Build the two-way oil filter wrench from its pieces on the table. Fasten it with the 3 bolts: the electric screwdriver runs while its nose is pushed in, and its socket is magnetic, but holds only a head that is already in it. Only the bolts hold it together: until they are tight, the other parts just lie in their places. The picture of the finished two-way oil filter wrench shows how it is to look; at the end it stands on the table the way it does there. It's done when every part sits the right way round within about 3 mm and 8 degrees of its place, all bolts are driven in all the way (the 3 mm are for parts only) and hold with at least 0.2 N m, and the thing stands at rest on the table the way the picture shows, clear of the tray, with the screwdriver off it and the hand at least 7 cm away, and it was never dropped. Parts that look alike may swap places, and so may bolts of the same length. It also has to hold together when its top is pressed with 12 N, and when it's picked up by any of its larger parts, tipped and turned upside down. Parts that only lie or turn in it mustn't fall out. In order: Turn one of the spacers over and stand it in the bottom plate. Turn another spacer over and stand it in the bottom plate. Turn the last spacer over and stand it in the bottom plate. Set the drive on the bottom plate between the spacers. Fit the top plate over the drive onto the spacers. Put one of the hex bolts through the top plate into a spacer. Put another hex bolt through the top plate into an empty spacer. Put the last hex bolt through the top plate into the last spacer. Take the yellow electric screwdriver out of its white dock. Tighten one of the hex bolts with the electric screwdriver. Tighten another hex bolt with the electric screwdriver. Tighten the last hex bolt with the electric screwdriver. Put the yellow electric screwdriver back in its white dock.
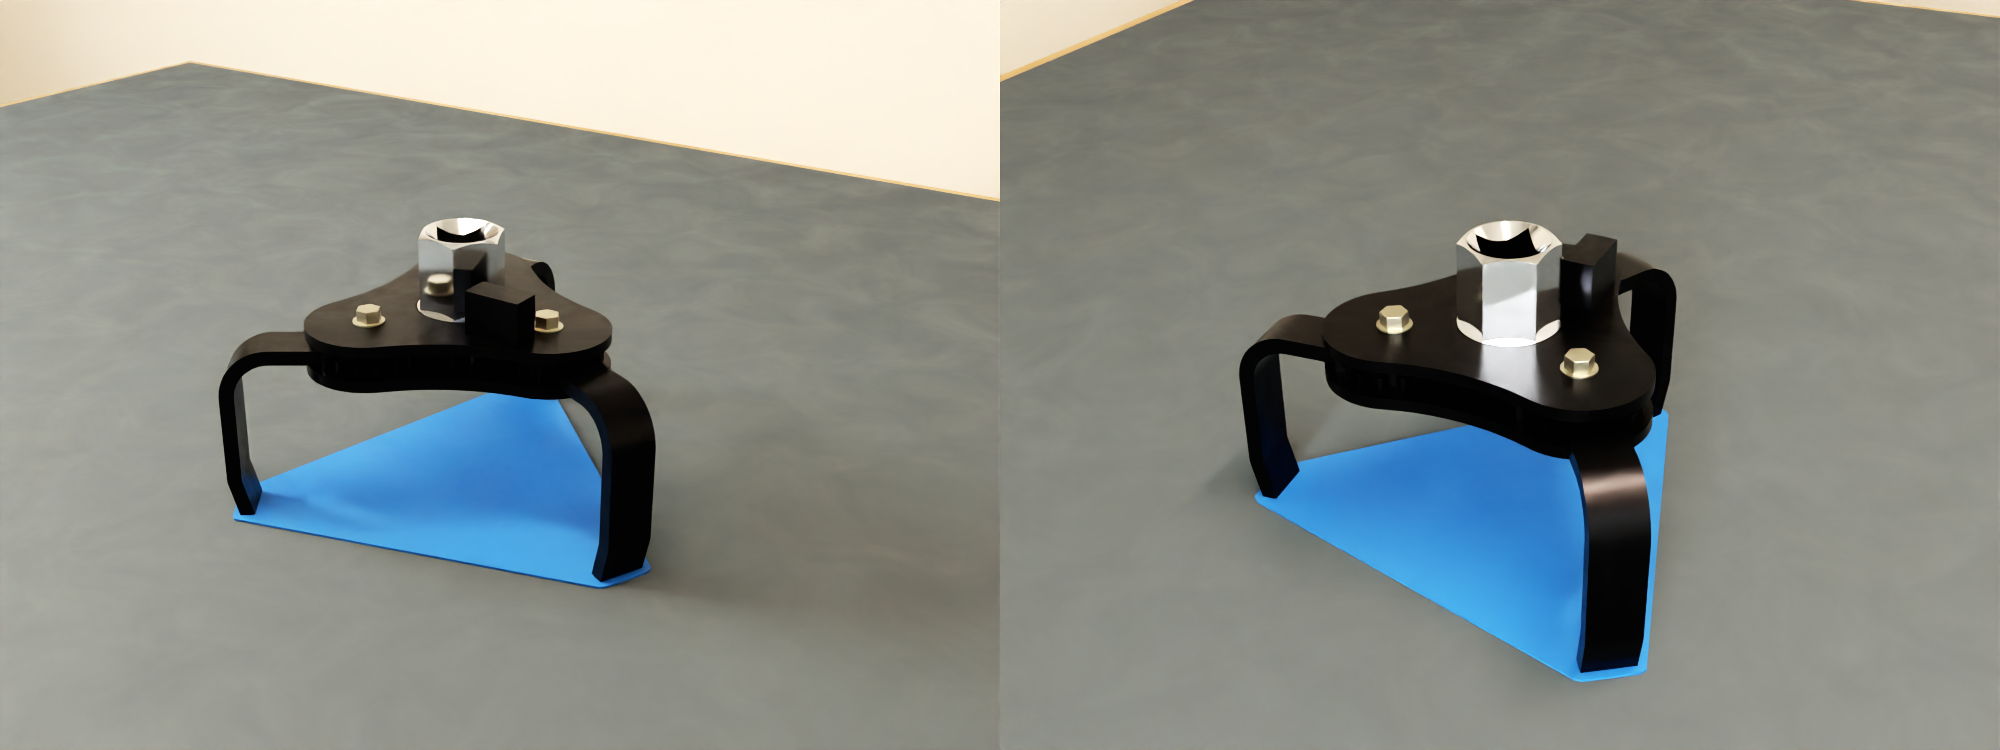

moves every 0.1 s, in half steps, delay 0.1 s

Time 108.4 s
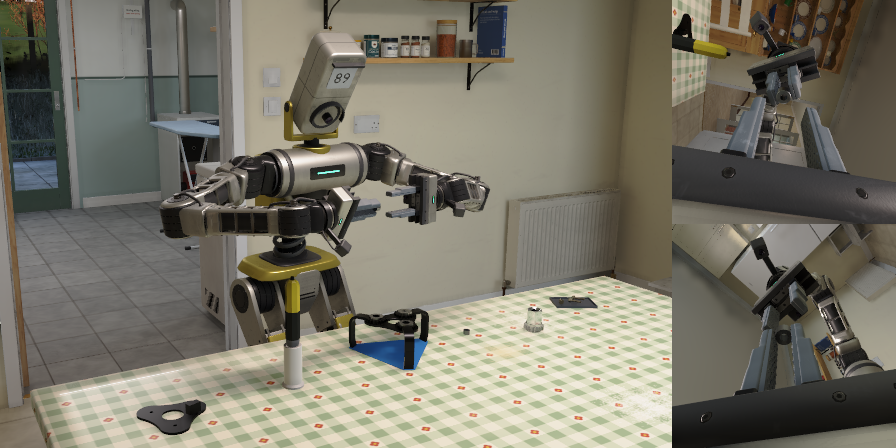C513 R518586656578500562469586540016e411592656 L525586662422500437499400500036e591600764

hold
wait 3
L493500494500500500490
L483500486
L476500480
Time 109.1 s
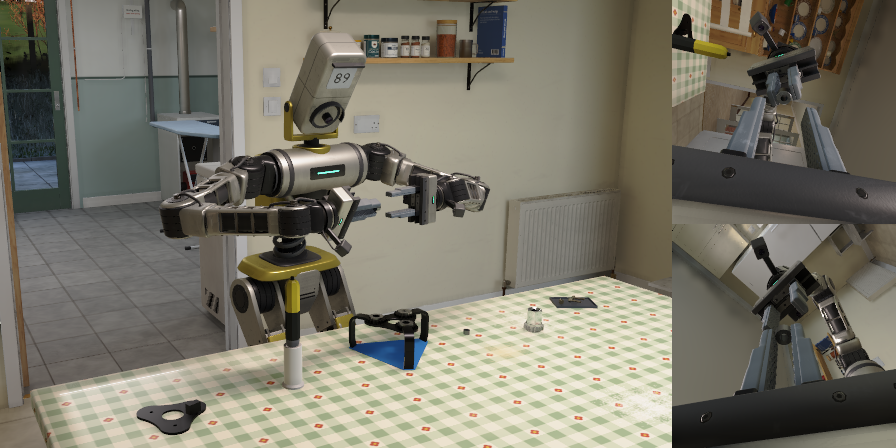C513 R518586657578500562469586540016e411592656 L524586662422500437499400500026e590599762

L478500479
L482500484
L485500487
L488498492
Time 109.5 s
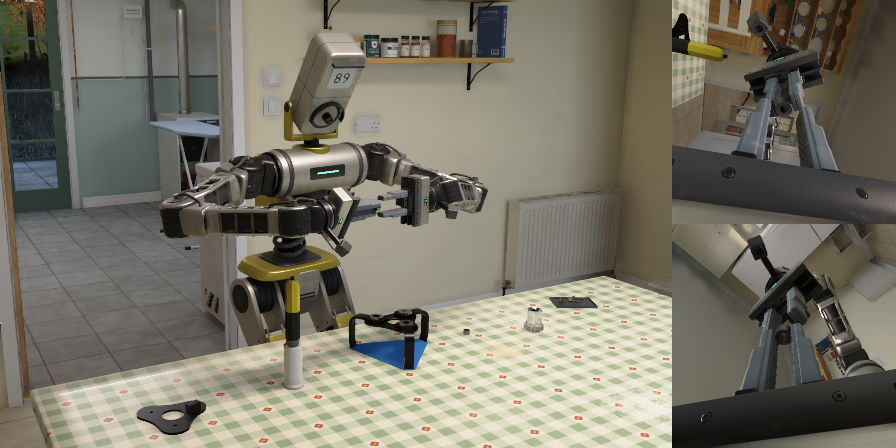C513 R518586656578500562469586540016e411592656 L519586658422501437499400500026e588599758

hold
hold
hold
L500502500500500500474
hold
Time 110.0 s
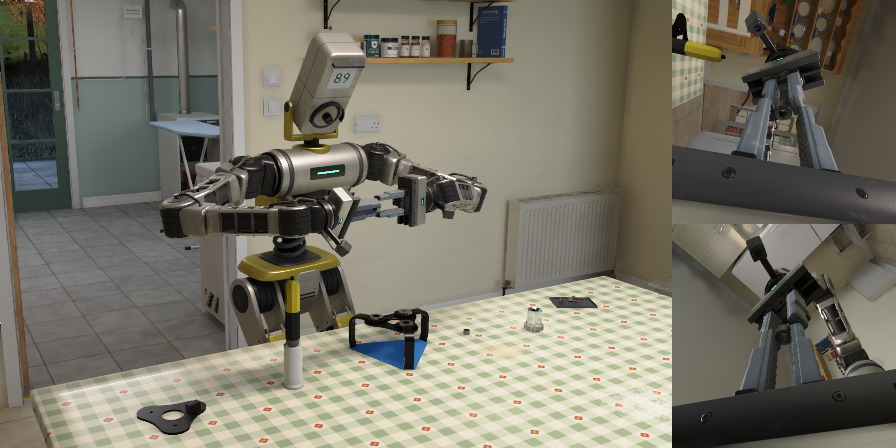C513 R518586656578500562469586540016e411592656 L518586657422501437499400500026e587599757

hold
R500500500499500498500
hold
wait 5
R500500500500500500514
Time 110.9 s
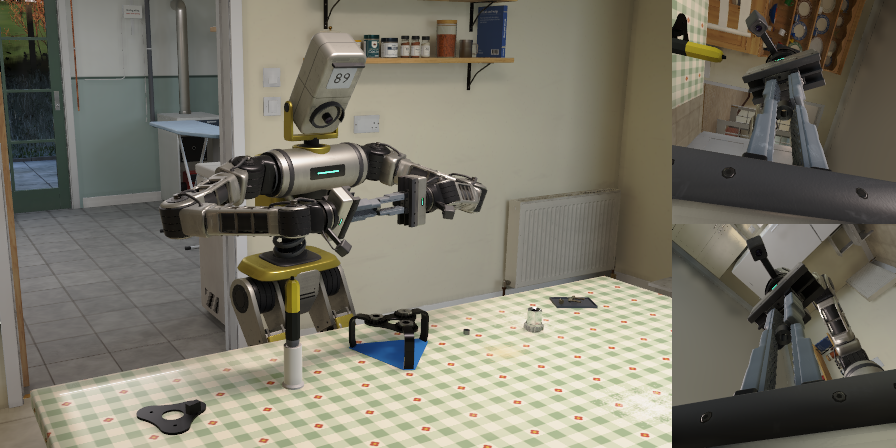C513 R518586656578500562469587539016e411592656 L518586657422501437499400500015e587599757

R500500500500500500512
hold
hold
hold
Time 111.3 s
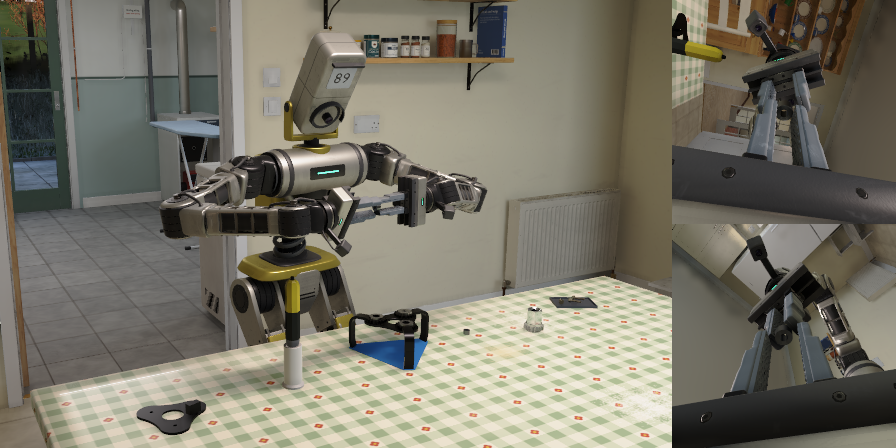C513 R518586656578500562469587539028e411592656 L518586657422501437499400500015e587599757

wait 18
R494500496499500503500 L506500504504498498500
R486502489497502508500 L518502512509498496500
R481506482489504520500 L522518514520496487500
R480512480480508538500 L523544512534492478500
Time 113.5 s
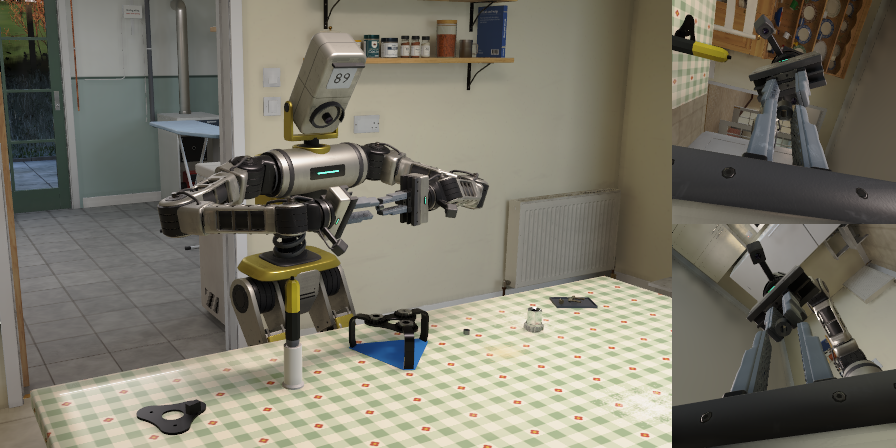C513 R515587654579508561463585536028e410590656 L521588659424509436495400492015e590593760

R478518481472510550500 L522564505547490472500e511390504
R475522483468510556500e497456499 L521580502553490467500
R473528484467510559500 L520588500554488465500
R474536485467512559500 L520592500554486465500e459408462
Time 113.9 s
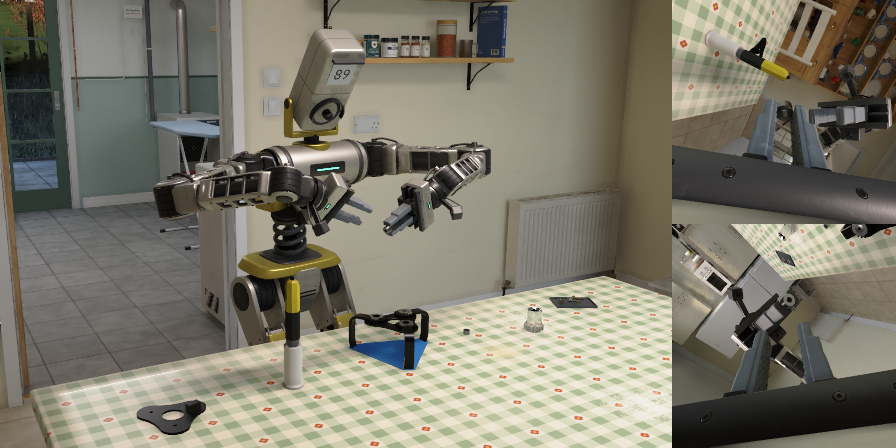C513 R510592651570552549433571522028e409581656 L525605660436549442475414455015e590571758

R475534489467512559500e519460494 L521586502554488465500
R473534488469512558500 L522586505555488467500
R471532489469512558500 L522584505554488465500
R469536490467512559500 L522588505554488465500
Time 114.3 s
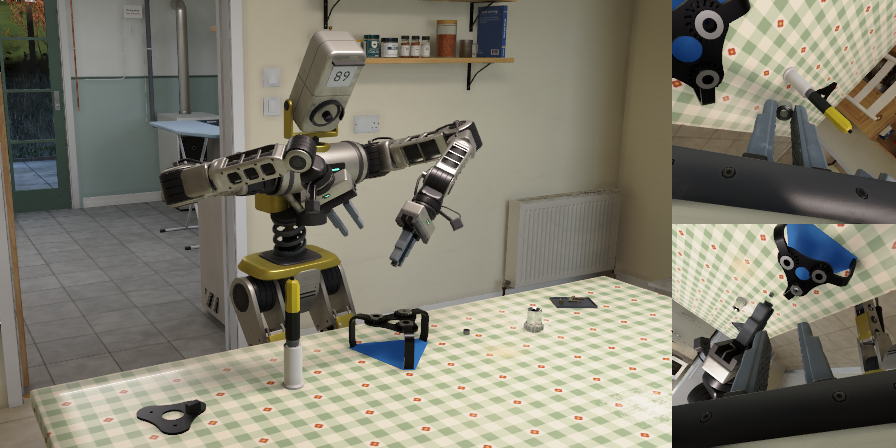C513 R504599648543587526410540516028e415573654 L530624661458584465462449423015e577558745

R469530490468512556500 L520582506553488466500
R472526491471510552500e546466495 L521580508553488466500
R478520495478508543500 L517572508544490471500
R483512497484506529500 L511560504530492480500
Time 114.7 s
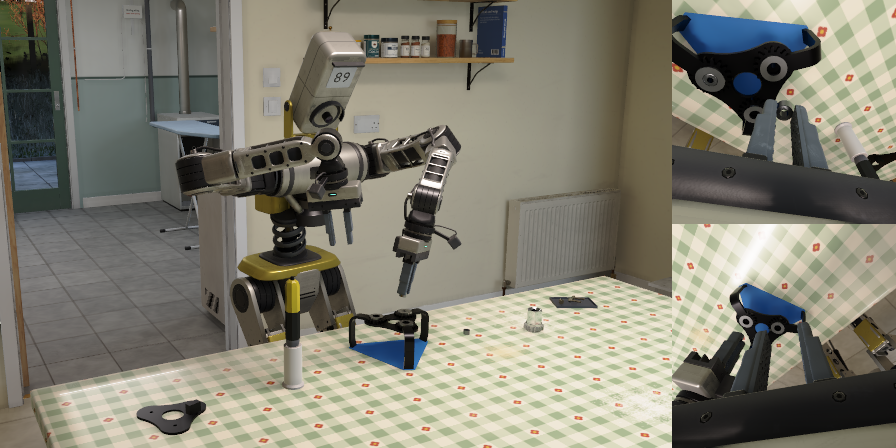C513 R498605646507600504402506519028e424566653 L535641662482598498463491408015e559565730

R491506500491502515500 L505548502517496488500e472552475
R497502499496500506500 L501540502
R500500500 L501526502e506528499
Re500498500
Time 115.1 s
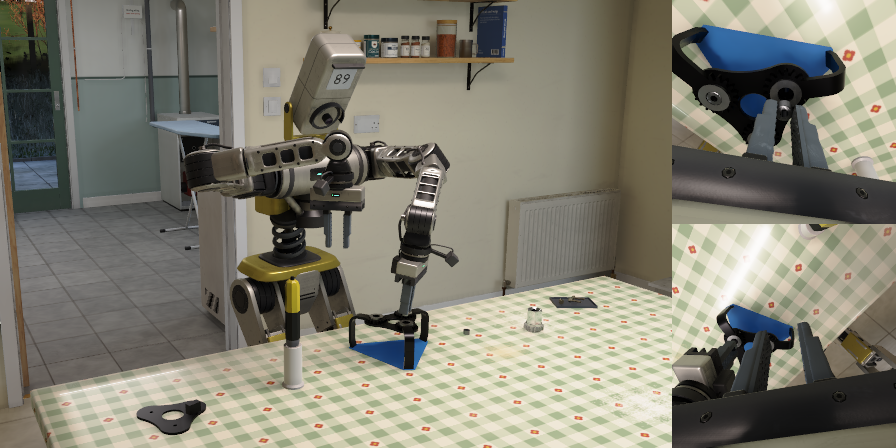C513 R497606646500600499402500520028e426566653 L536650662488599505464500407015e556573727

hold
L499500498500500500500
hold
hold
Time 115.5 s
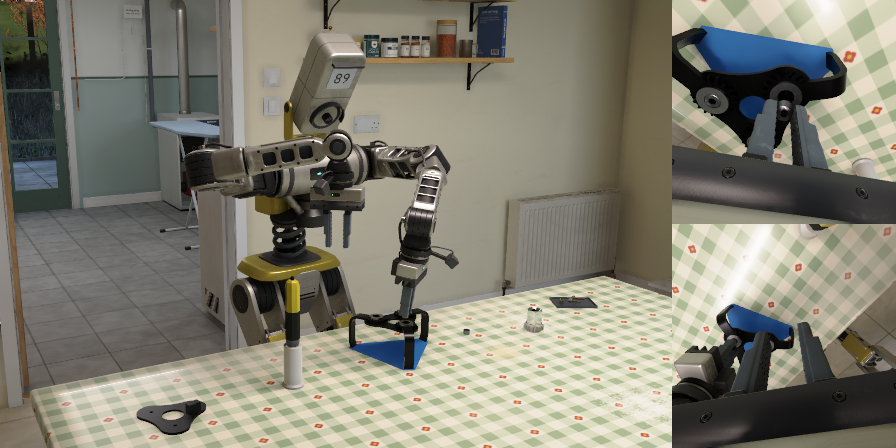C513 R497606646500600500402500520028e426565653 L536650662487599505464500407015e556573727

R500500500
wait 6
L502502499
L502508499
L503514501
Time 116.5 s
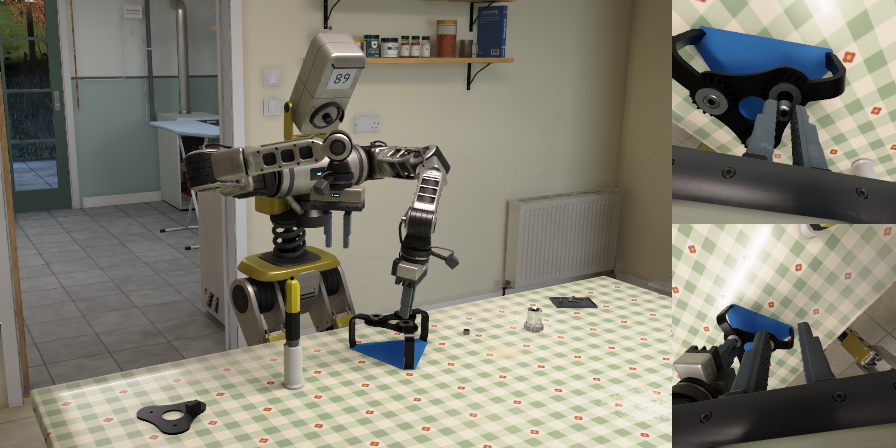C513 R497606646500600500402500520028e426565653 L536651662487599505464500407015e556574727

L502514499
L500510500
L500508500
L502506499
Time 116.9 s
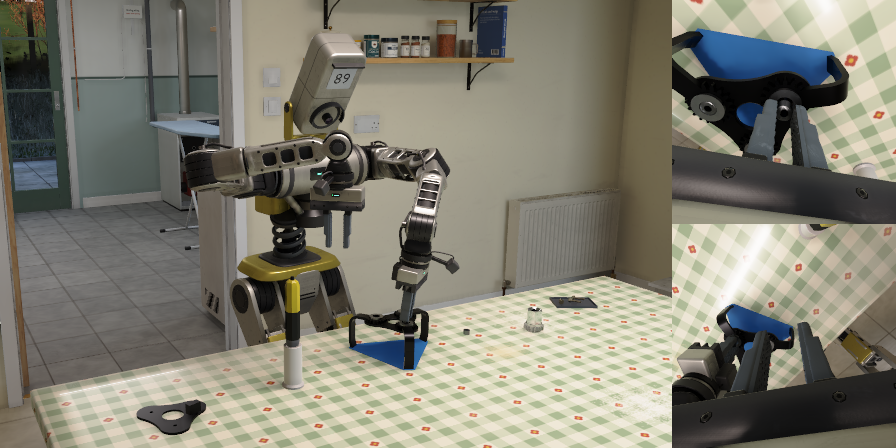C513 R497606646500600500402500520028e426565653 L536653662487599505464500407015e556576727

L502504499
L502502499
L504504498
hold
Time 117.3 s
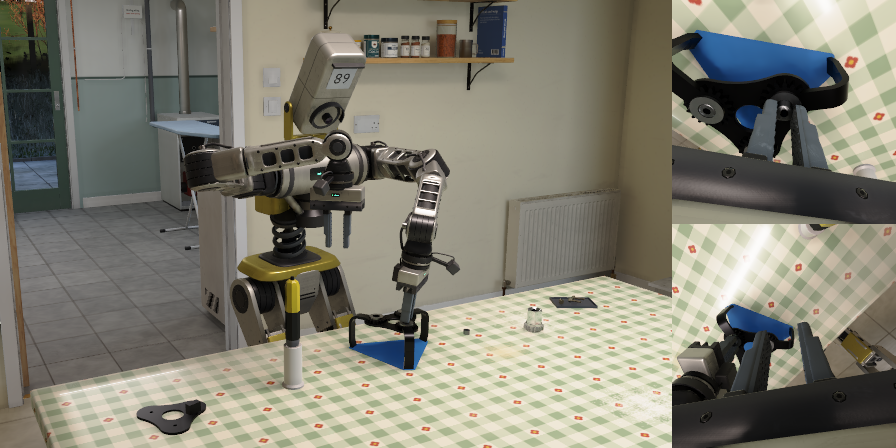C513 R497606646500600500402500520028e426565653 L537654662487599505464500407015e556576727

L502502499498500496500
L502504499497500493500e503502501
L502504499498500490500
L502502499497500488500e503498501
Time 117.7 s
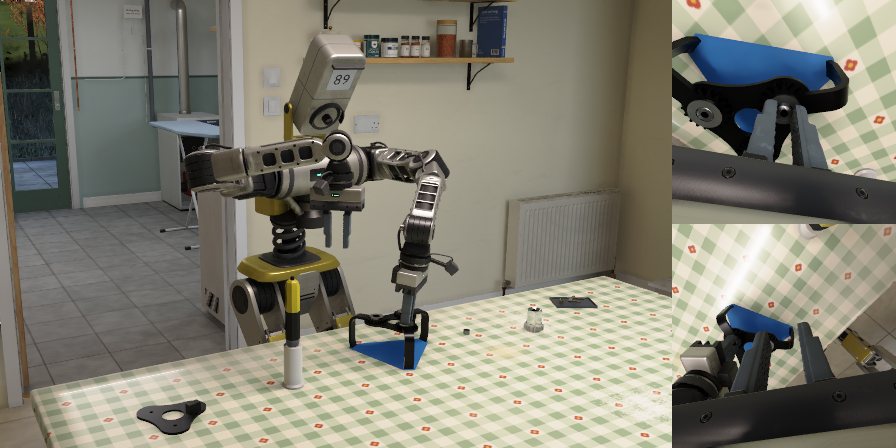C513 R496606646500600500402500520028e426566653 L537655662492600504464500407015e556576727

L500502500493500485500
L500502500494500487500
hold
hold
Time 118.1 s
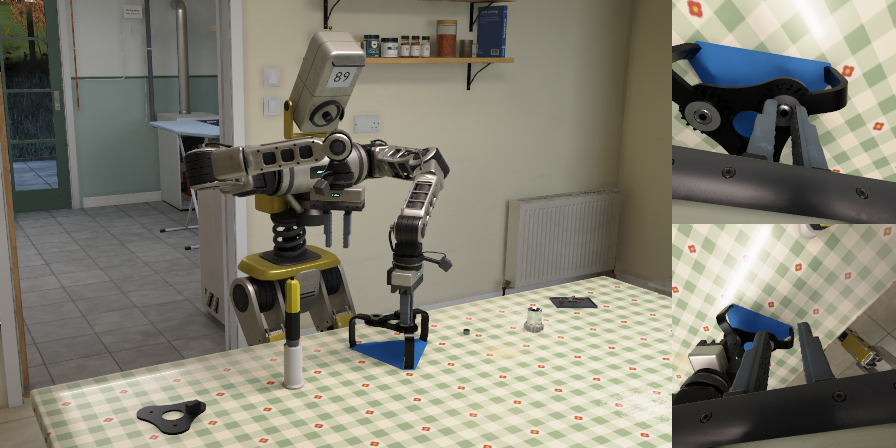C513 R497606646500600500402500519028e426565653 L537655662500600501464501407015e556575727

hold
hold
L500500500500500500514
L500500500500500500510
hold
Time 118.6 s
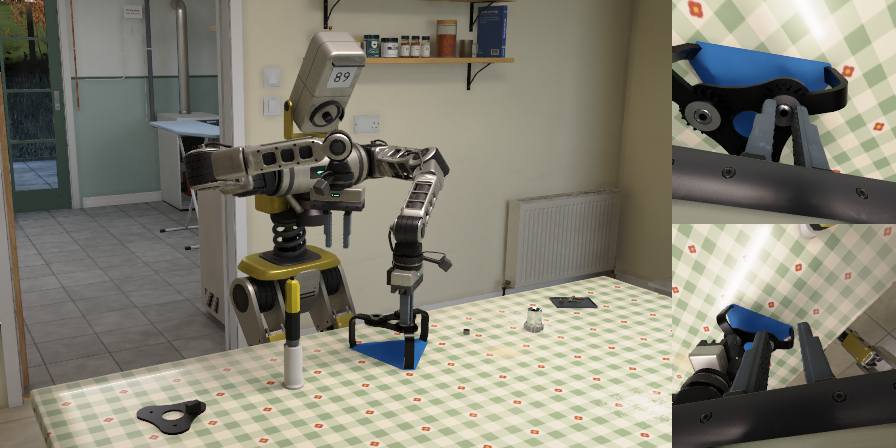C513 R497606646500600500402500520028e426565653 L537655662500600501464501407026e556575727

hold
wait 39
L500498500500500500506
L500486500
L503470503
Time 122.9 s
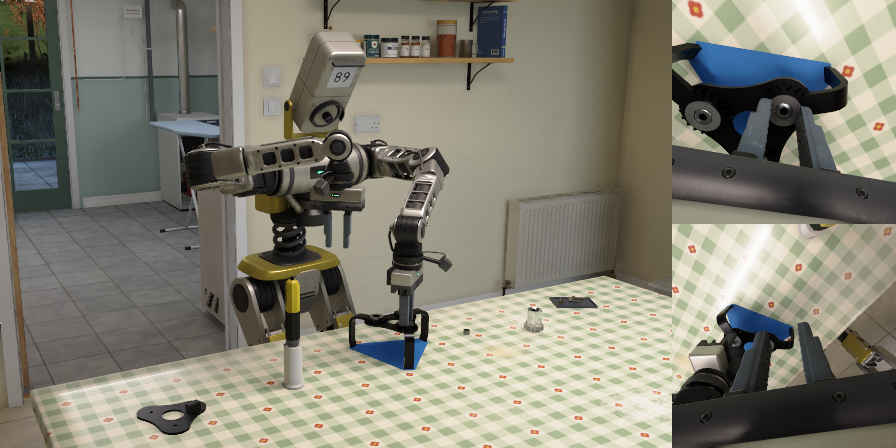C513 R497606646500600500402500520028e426565653 L537654662500600501464501407031e556574727

L511454510
L523452522
L545474541
L563498557500500500500
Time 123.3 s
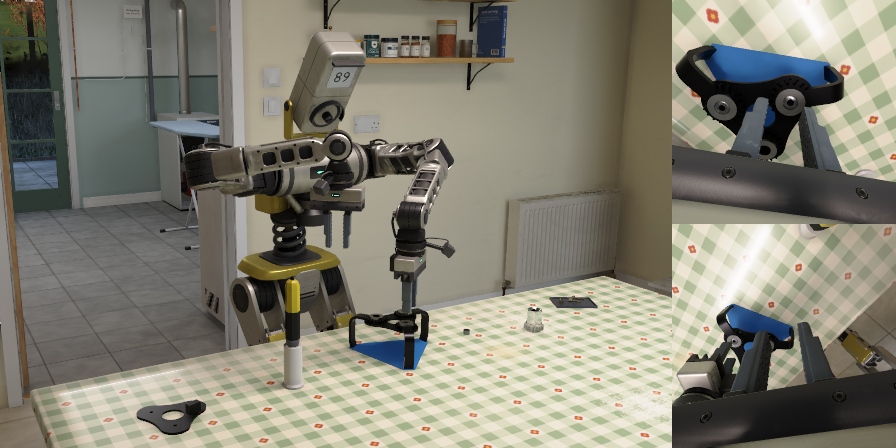C513 R497606646500600500402500520028e426565653 L540645666500600500464500407031e563566732

L570514563
L570522563500500500504
L568528564
L570530563
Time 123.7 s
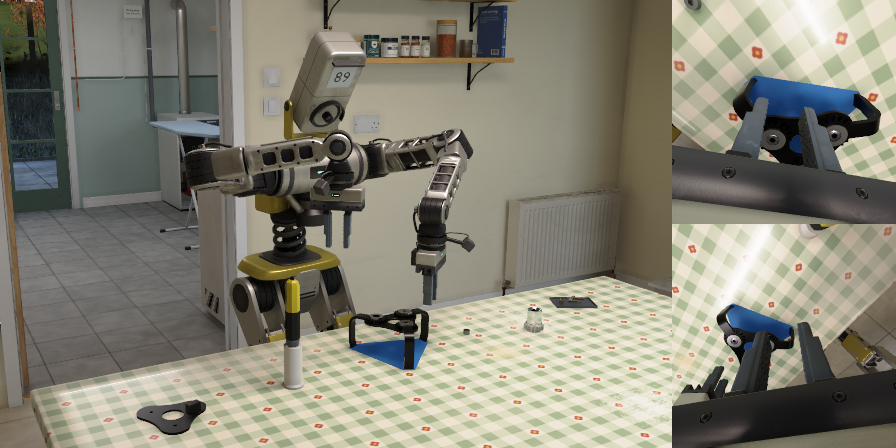C513 R497606646500600500402500520028e426565653 L556649679500600500464500407035e577564744

L567530562
L565530563
L564530559e544520559
L559532555
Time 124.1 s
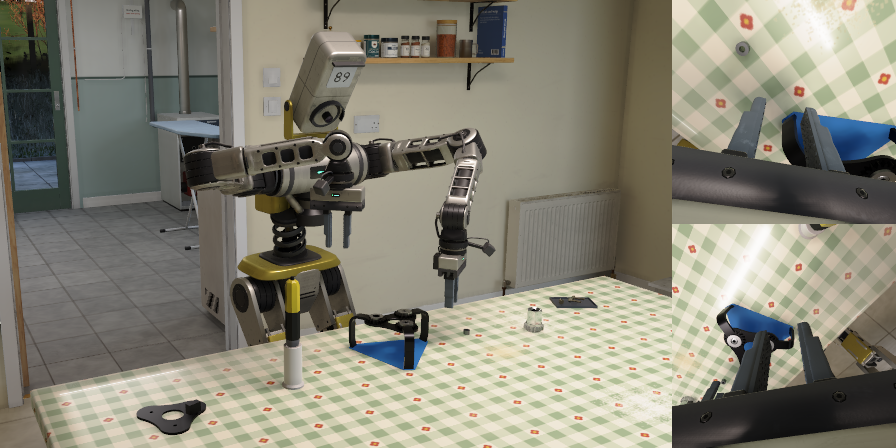C513 R497606646500600500402500520028e426565653 L570655693500600500464500407035e588567756

L545538541e528532542
L529540526e519540527
L515536513
L506526504
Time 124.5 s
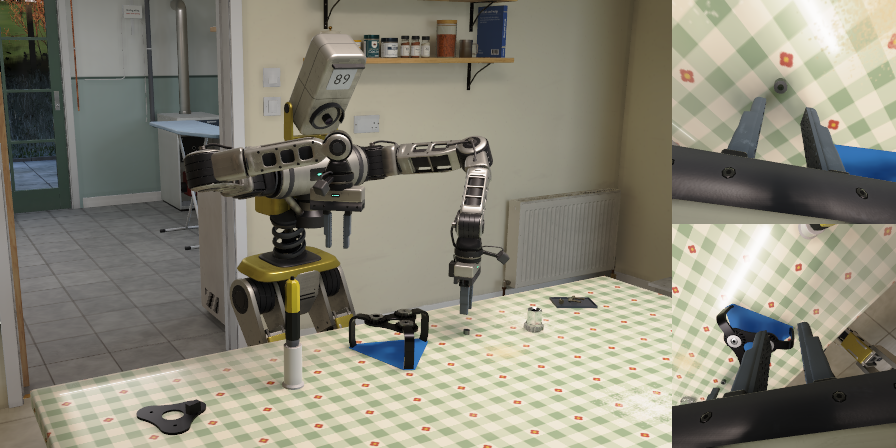C513 R497606646500600500402500520028e426566653 L579664701500600500464500407035e592574763

L500514500
hold
hold
hold
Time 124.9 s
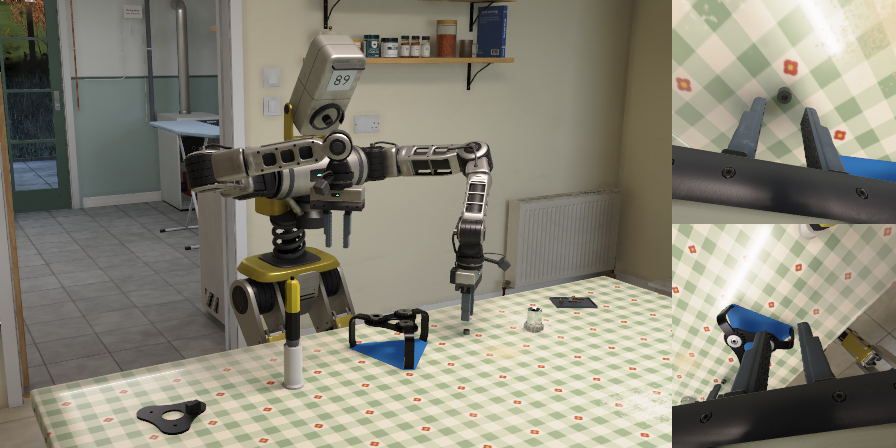C513 R497606646500600500402500520028e426566653 L579666701500600500464500407035e592575762

hold
L500500500
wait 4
L500502500500500500497
L500512500500500500507
L500526500500500500493
L500532500
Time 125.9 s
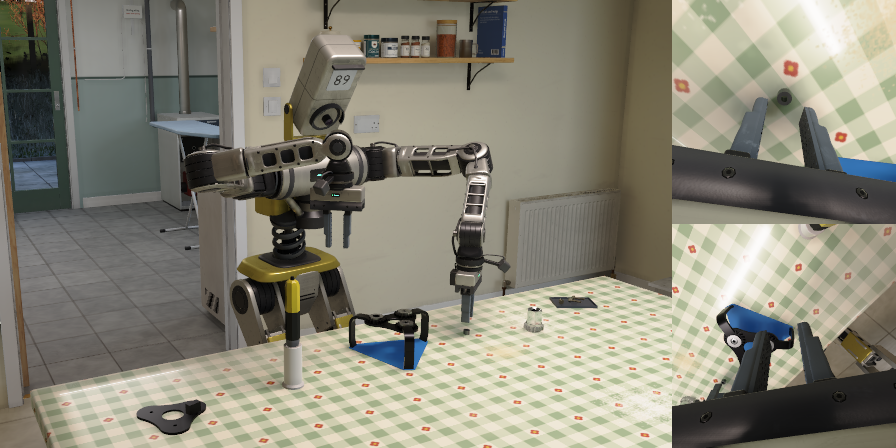C513 R497606646500600500402500520028e426566653 L579669701500600500464500407025e592577761

L500530500
L500524500
L499518498
L501510497
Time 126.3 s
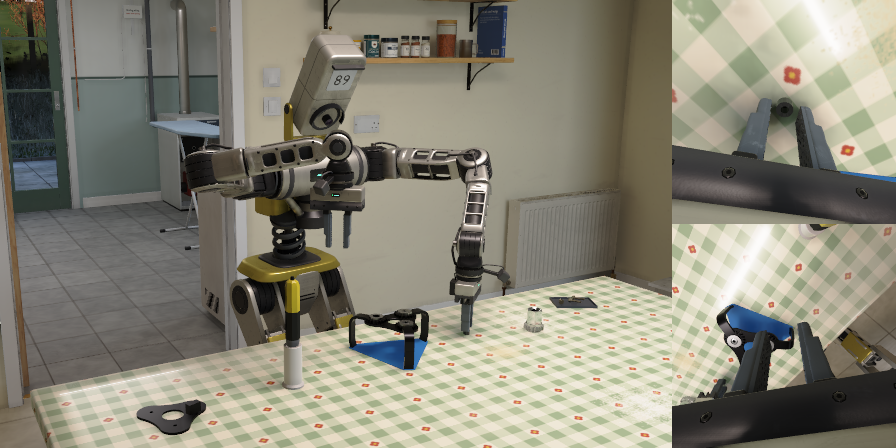C513 R497606646500600500402500520028e426566653 L579675701500600500464500407025e591580760

hold
hold
L498500501500500500475
hold
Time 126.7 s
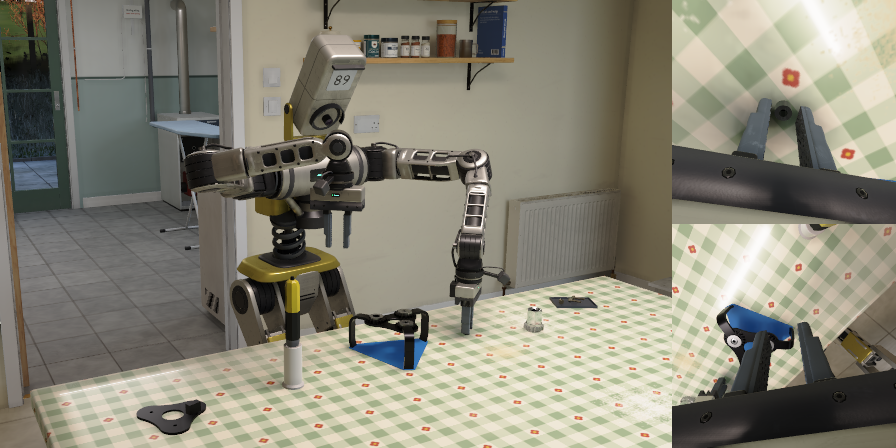C513 R497606646500600500402500520028e426566653 L579675701500600500464500407015e591580760

hold
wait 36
R503502503503500497509 L500496500498500501500
R516506511507498490500 L499484498495498504500
R531514521513496479500 L497470497490498513500
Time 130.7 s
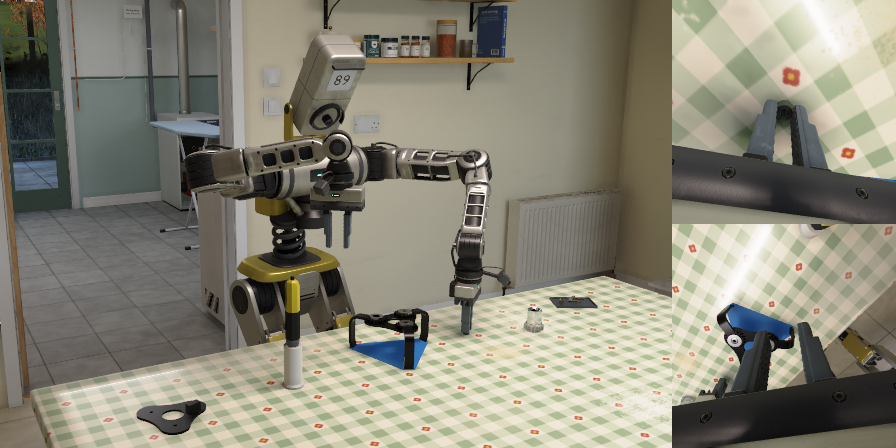C513 R497606646502600501402502519037e426567653 L579674701499600499464499407015e592580761

R553520535519492465500e486520498 L491456495483496530500
R571524547525490454500 L485444491475494546500
R582526555529490448500 L477436488469492553500
R585526558532490444500 L472432486466490557500
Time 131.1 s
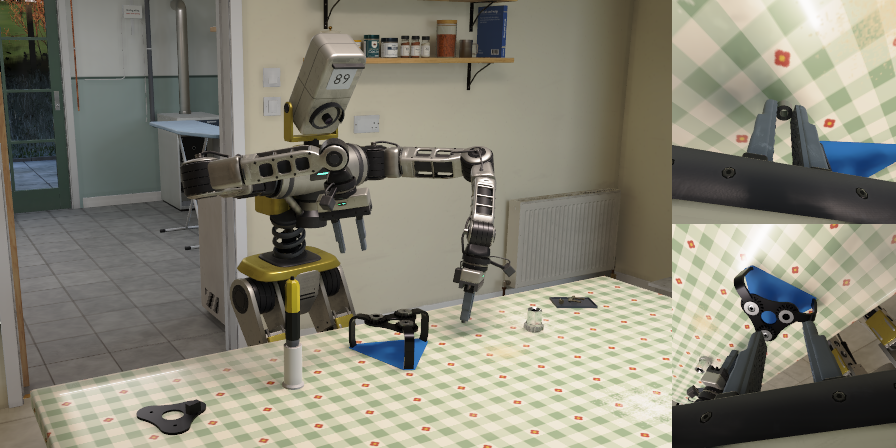C513 R510611655529594518405527516037e423574652 L577664700474595484471476407015e597581776

R585524558531490442500 L468428483464492558500
R583522559530490440500 L468428483464492558500
R582522560530488440500 L469426485464492558500
R580520556533488441500e521576504 L472424486464492558500
